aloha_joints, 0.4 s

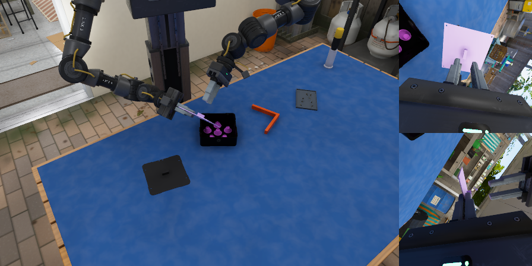R joints 33 33 -97 99 51 -10 78, 518 -69 180, 82 58 -1, -44 63 64, 2. L joints 71 29 -96 111 -27 -34 0, 529 -6 236, 44 -63 -64, 37 -53 76, 25. Torso joints 846. Base. Camera 1304 -291 873, -68 22 -70, 33 95 -2
[1.233, 0.502, -1.674, 1.942, -0.466, -0.589, -0.005, 0.23, 0.579, 0.572, -1.697, 1.734, 0.889, -0.176, 1.360, 0.02, 0.846, 0.000, 0.000, 0.000]

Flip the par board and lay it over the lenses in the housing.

[1.224, 0.460, -1.693, 1.872, -0.432, -0.568, -0.030, 0.22, 0.582, 0.575, -1.696, 1.742, 0.888, -0.180, 1.358, 0.00, 0.844, 0.000, 0.000, 0.000]
